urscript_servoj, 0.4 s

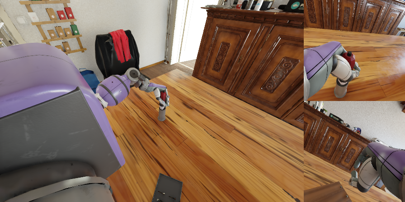R joints 28 62 12 121 49 -51 27, 539 -350 303, 52 13 -85, 85 0 52, 2, tips 18 34 107, 18 59 108, 6 43 74, -10 41 66. L joints 27 50 15 86 94 -70 -1, 475 374 138, -2 -71 -71, -100 0 3, 0, tips 15 -41 123, 22 -48 125, 6 -44 120, -11 -43 55. Torso joints 432. Base. Head 52 42. Camera 138 66 562, 46 59 -67, 79 -62 0
servoj([0.4948, 1.0760, 0.2132, 2.1064, 0.8630, -0.8827, 0.4790]) # right
rq_move(250) # right
set_thumb([0.018, 0.034, 0.107]) # right
set_index([0.018, 0.059, 0.108]) # right
set_middle([0.006, 0.043, 0.074]) # right
set_ring([-0.010, 0.041, 0.066]) # right
servoj([0.4767, 0.8677, 0.2533, 1.4930, 1.6429, -1.2212, -0.0181]) # left
rq_move(255) # left
set_thumb([0.015, -0.041, 0.123]) # left
set_index([0.022, -0.048, 0.125]) # left
set_middle([0.006, -0.044, 0.120]) # left
set_ring([-0.011, -0.043, 0.055]) # left
set_torso([0.432])
set_base([0.000, 0.000, 0.0000])
set_head([0.9044, 0.7282])

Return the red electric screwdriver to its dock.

servoj([0.4923, 1.0756, 0.2156, 2.1070, 0.8631, -0.8823, 0.4786]) # right
servoj([0.4836, 0.8706, 0.2511, 1.4830, 1.6443, -1.2246, -0.0242]) # left
set_thumb([0.010, -0.068, 0.110]) # left
set_index([0.020, -0.036, 0.119]) # left
set_middle([0.004, -0.031, 0.108]) # left
set_ring([-0.010, -0.044, 0.056]) # left
set_base([0.000, 0.000, -0.0001])
set_head([0.9017, 0.7280])
